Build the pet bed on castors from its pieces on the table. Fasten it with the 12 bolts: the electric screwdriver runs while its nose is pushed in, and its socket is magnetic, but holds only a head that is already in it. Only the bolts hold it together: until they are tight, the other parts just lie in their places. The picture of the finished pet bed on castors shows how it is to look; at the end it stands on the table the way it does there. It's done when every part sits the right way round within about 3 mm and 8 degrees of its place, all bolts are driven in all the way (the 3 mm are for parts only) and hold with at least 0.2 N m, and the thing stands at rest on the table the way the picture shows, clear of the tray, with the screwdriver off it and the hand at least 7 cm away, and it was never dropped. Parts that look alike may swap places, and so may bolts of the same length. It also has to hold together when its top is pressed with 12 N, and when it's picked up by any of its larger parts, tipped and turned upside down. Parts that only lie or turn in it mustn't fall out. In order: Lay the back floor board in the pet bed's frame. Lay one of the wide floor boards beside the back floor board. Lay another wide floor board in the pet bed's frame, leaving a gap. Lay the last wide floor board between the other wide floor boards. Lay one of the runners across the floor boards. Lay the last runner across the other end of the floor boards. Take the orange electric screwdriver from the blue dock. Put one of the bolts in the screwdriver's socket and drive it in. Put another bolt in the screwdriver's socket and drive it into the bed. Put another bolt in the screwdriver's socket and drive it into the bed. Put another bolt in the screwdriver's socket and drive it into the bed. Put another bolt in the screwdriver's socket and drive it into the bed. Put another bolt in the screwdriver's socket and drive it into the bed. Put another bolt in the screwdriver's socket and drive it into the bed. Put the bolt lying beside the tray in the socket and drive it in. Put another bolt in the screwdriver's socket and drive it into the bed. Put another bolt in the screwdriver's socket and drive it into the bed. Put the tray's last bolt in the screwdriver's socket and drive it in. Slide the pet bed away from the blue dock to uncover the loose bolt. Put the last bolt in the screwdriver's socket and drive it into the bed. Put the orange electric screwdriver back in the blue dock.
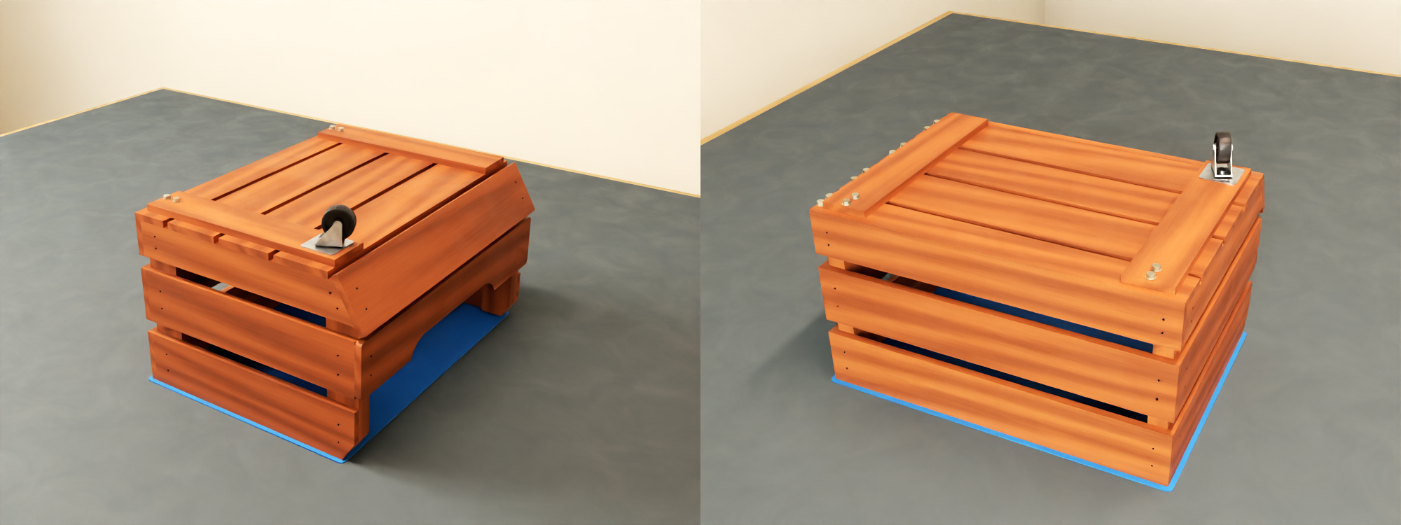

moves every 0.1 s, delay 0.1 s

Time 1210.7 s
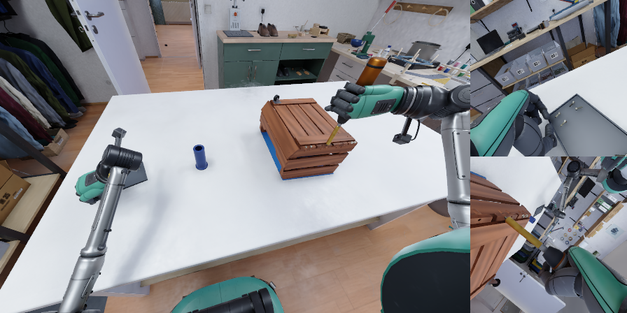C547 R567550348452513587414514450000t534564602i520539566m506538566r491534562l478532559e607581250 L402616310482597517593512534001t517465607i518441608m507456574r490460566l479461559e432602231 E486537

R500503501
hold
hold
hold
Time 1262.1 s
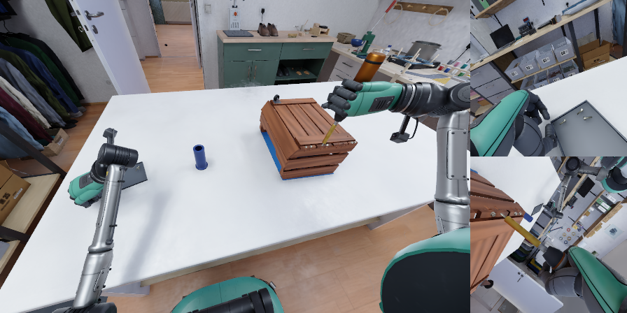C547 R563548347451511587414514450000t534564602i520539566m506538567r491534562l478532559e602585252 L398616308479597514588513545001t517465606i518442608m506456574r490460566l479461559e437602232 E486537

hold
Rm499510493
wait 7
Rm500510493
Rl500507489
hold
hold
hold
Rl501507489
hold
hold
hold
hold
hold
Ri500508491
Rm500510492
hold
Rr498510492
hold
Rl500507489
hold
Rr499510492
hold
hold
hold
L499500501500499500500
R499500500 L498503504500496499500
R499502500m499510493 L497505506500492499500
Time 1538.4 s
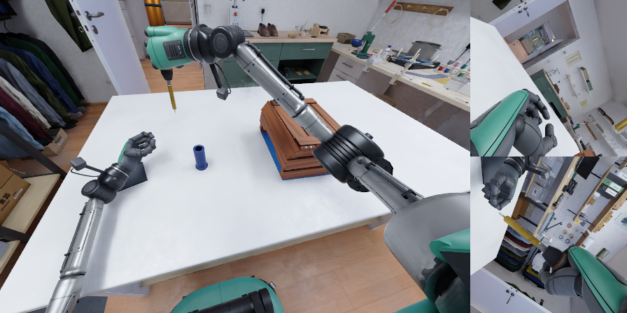C547 R456532367447518583417505445000t534564602i520539566m505537566r491534562l478532559e564559301 L435592348586480547548499412001t518465607i518441608m507457575r490460566l479461559e427603223 E486537

R550483506500492507500
R550485506500493507500
R550486506500494507500
R550492506500496505500i501508491r498510492
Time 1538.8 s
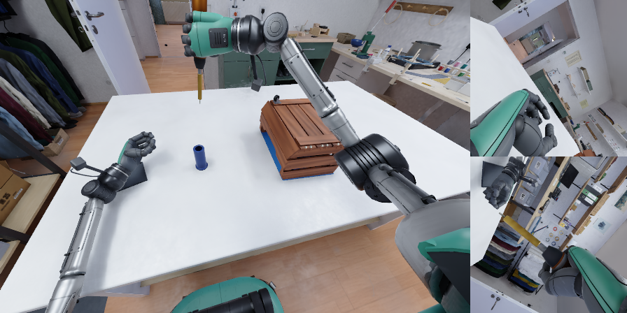C547 R476526369436512576423497436000t534564602i520539566m505537566r491534562l478532559e574563297 L435592348586480547548499412001t518465607i518441608m507457575r490460566l479461559e427603223 E486537

R550498504501498504500
R550504503501500503500
R550507502500501502500e527508483
R550509502500502501500
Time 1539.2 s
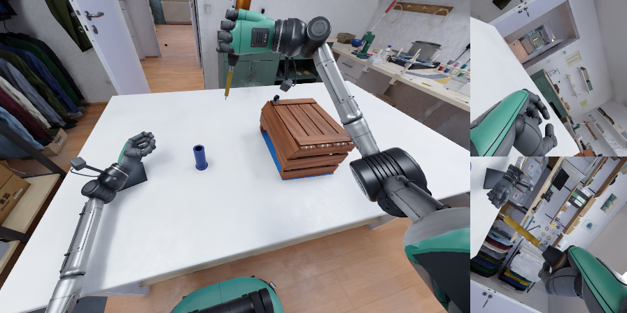C547 R496525370434506575425494434000t534564602i520539566m505537566r490534562l478532559e584567291 L435592348586480547548499412001t518465607i518441608m507457575r490460566l479461559e427603223 E486537

R550510502500503501500
R550510502501503501500
R550509502501502501500
R550509502500502501500r499510492e519503483
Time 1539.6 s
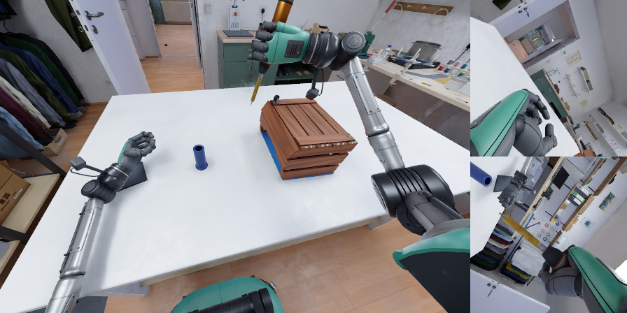C547 R517529371436503577423493437000t534564602i520539566m505537566r490534562l478532559e593570283 L435592348586480547548499412001t518465607i518441608m507457575r490460566l479461559e427603223 E486537

R549509502500503501500
R549509499500503499500
R549509495500503498500i500508491e520498481
R549509491500504495500
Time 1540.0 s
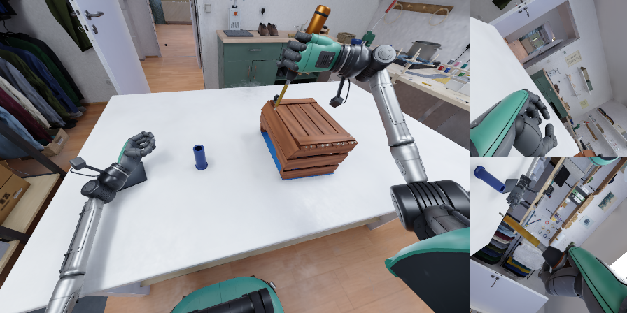C547 R538533371439502579421493439000t534564602i520539566m505537566r490534562l478532559e600570276 L435592348586480547548499412001t518465607i518441608m507457575r490460566l479461559e427603223 E486537

R548509487500504493500
R547509485500504492500r499510493
R547509484500504492500e520494476
R547508485500504492500
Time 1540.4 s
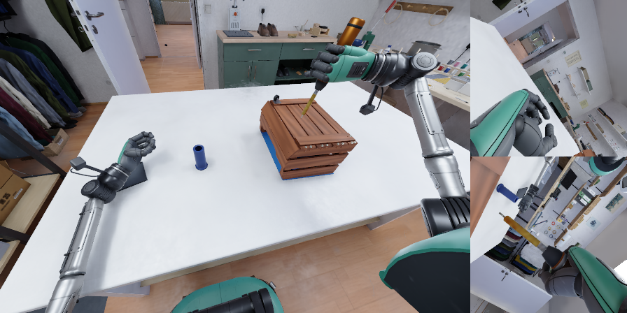C547 R558537366444505583417500444000t534564602i520539566m505538566r491534562l478532559e609569266 L435592348586480547548499412001t518465607i518441608m507457575r490460566l479461559e427603223 E486537

R547507485500504493500
R546507485500504493500e512495481
R544508486500503493500
R536508488499503493500
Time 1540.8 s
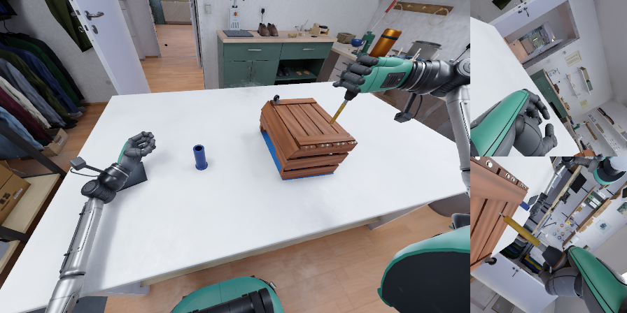C547 R577540360449509586415509449000t534564602i520539566m505538566r491534562l478532559e613568258 L435592348586480547548499412001t518465607i518441608m507457575r490460566l479461559e427603223 E486537

R526509492499502495500
R514507496499501497500
R506505498
hold
